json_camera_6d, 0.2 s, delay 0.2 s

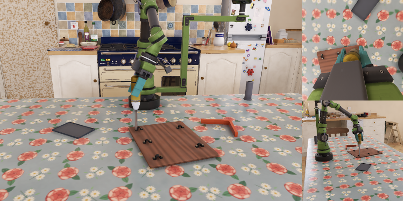R -66 -35 947, -42 90 11, -31 -26 91, 41. Camera 433, 1 -95 -31
{"arm": {"position": [-0.066, -0.035, 0.947], "rotation": [-0.852, -0.346, -0.393, -0.314, -0.262, 0.912], "gripper": 0.041}}

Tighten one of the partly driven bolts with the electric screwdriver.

{"arm": {"position": [-0.066, -0.030, 0.949], "rotation": [-0.853, -0.346, -0.391, -0.312, -0.261, 0.913], "gripper": 0.001}}
